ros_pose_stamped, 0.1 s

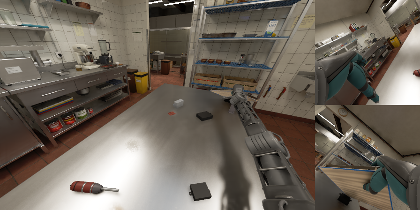R 338 -1089 948, 19 -80 -57, 12 -56 82, 19, tips 11 29 123, 20 63 126, 2 62 126, -13 61 121. L 568 237 993, 47 -18 -86, -80 32 -50, 96, tips 15 12 123, 22 -106 124, 4 -106 125, -12 -107 122. Base. Head -46 30. Camera 223 -67 1293, 60 -62 -50, -71 -70 0
right_pose: {position: {x: 0.3378, y: -1.0893, z: 0.9478}, orientation: {x: 0.881, y: 0.099, z: 0.058, w: 0.459}}
right_gripper: {position: 0.0187}
right_thumb: {thumb_x: 0.0114, thumb_y: 0.0289, thumb_z: 0.1234}
right_index: {index_x: 0.0203, index_y: 0.0629, index_z: 0.1262}
right_middle: {middle_x: 0.0023, middle_y: 0.0623, middle_z: 0.1257}
right_ring: {ring_x: -0.0132, ring_y: 0.0611, ring_z: 0.1213}
left_pose: {position: {x: 0.5685, y: 0.2367, z: 0.9933}, orientation: {x: -0.544, y: 0.798, z: -0.212, w: 0.150}}
left_gripper: {position: 0.0960}
left_thumb: {thumb_x: 0.0150, thumb_y: 0.0122, thumb_z: 0.1230}
left_index: {index_x: 0.0216, index_y: -0.1056, index_z: 0.1241}
left_middle: {middle_x: 0.0041, middle_y: -0.1059, middle_z: 0.1253}
left_ring: {ring_x: -0.0123, ring_y: -0.1067, ring_z: 0.1220}
base: {forward: 0.0000, left: 0.0000, turn_left: 0.000}
head: {pan: -0.795, tilt: 0.529}

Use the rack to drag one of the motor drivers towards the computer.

right_pose: {position: {x: 0.3435, y: -1.0873, z: 0.9466}, orientation: {x: 0.883, y: 0.106, z: 0.057, w: 0.453}}
right_gripper: {position: 0.0032}
right_thumb: {thumb_x: 0.0158, thumb_y: 0.0646, thumb_z: 0.1076}
right_index: {index_x: 0.0193, index_y: 0.0269, index_z: 0.1082}
right_middle: {middle_x: 0.0050, middle_y: 0.0431, middle_z: 0.1168}
right_ring: {ring_x: -0.0112, ring_y: 0.0512, ring_z: 0.1183}
left_pose: {position: {x: 0.5689, y: 0.2399, z: 0.9941}, orientation: {x: -0.544, y: 0.798, z: -0.211, w: 0.151}}
left_gripper: {position: 0.0956}
left_thumb: {thumb_x: 0.0151, thumb_y: 0.0123, thumb_z: 0.1233}
left_index: {index_x: 0.0215, index_y: -0.1051, index_z: 0.1245}
left_middle: {middle_x: 0.0041, middle_y: -0.1056, middle_z: 0.1253}
base: {forward: -0.0001, left: 0.0001, turn_left: 0.001}
